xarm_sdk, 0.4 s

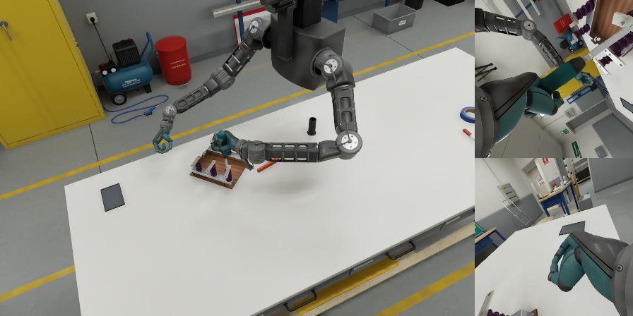R 705 -186 113, 9 85 -52, 99 -14 -5, 0, tips 18 39 106, 19 50 107, 7 44 70, -10 40 62. L 598 83 303, 85 -53 -4, 53 85 4, 0, tips 36 -63 103, 20 -36 69, 6 -35 69, -9 -32 62. Base. Camera 1079 1095 1340, -36 -60 -71, -81 59 -8
right.set_servo_cartesian([705.0, -186.1, 112.9, -174.3, -58.4, 77.1])
right.set_gripper_position(0)
right.move_thumb(17.6, 39.1, 105.9)
right.move_index(19.4, 50.2, 107.4)
right.move_middle(6.7, 43.6, 69.6)
right.move_ring(-9.7, 40.4, 62.4)
left.set_servo_cartesian([598.2, 83.2, 302.6, 136.0, 86.8, 103.8])
left.set_gripper_position(0)
left.move_thumb(35.7, -63.2, 103.1)
left.move_index(19.9, -36.3, 69.2)
left.move_middle(5.6, -35.2, 68.6)
left.move_ring(-9.3, -32.5, 62.3)
base.move(0.0, 0.0, 0.0)

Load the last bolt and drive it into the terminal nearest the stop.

right.set_servo_cartesian([705.6, -185.9, 113.4, -174.4, -58.4, 77.2])
right.move_thumb(17.4, 39.8, 105.7)
right.move_index(19.4, 49.2, 106.7)
right.move_middle(6.7, 43.7, 69.9)
right.move_ring(-9.7, 40.4, 62.5)
left.set_servo_cartesian([599.4, 80.5, 303.2, 138.7, 86.6, 106.5])
left.move_thumb(34.6, -65.4, 102.0)
left.move_index(21.1, -44.3, 56.3)
left.move_middle(4.6, -47.1, 60.5)
left.move_ring(-9.4, -40.6, 53.6)
